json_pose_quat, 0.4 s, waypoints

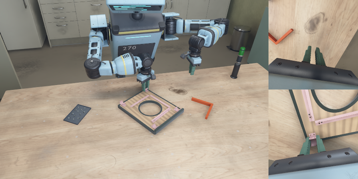R 398 1 45, 0 1 -100, 54 -84 0, 21. L 400 302 132, 0 0 -100, -100 0 0, 15. Base. Camera 1480 -264 876, -79 14 -60, 18 98 -1
{"right": {"position": [0.398, 0.001, 0.045], "rotation": [0.003, -0.960, -0.281, -0.003], "gripper": 0.021}, "left": {"position": [0.400, 0.302, 0.132], "rotation": [0.002, -0.707, 0.708, 0.000], "gripper": 0.015}, "base": [0.000, 0.000, 0.000]}

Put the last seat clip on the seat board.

{"right": {"position": [0.396, 0.000, 0.036], "rotation": [0.003, -0.959, -0.283, -0.003], "gripper": 0.015}, "left": {"position": [0.400, 0.303, 0.132]}}
